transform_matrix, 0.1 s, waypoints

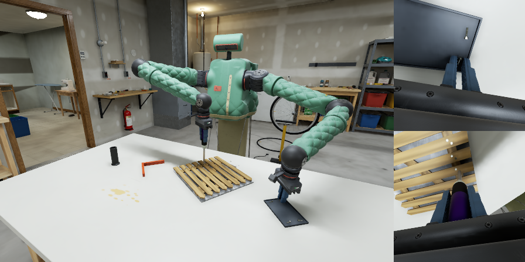R 650 92 173, -1 1 -100, -56 -83 0, 30. L 764 524 18, -10 -8 -99, -76 -64 13, 10. Base. Camera 1536 539 539, -83 -46 -31, -48 88 0
right matrix: 0.828 -0.561 -0.013 0.650 -0.561 -0.828 0.011 0.092 -0.017 -0.001 -1.000 0.173; gripper: 0.030
left matrix: 0.642 -0.759 -0.105 0.764 -0.767 -0.637 -0.082 0.524 -0.004 0.133 -0.991 0.018; gripper: 0.010
base: 0.000 0.000 0.000

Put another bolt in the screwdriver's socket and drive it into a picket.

right matrix: 0.827 -0.561 -0.012 0.649 -0.561 -0.828 0.004 0.092 -0.012 0.004 -1.000 0.174; gripper: 0.019
left matrix: 0.642 -0.759 -0.105 0.764 -0.767 -0.637 -0.082 0.524 -0.004 0.133 -0.991 0.019; gripper: 0.007
base: 0.000 -0.001 0.000
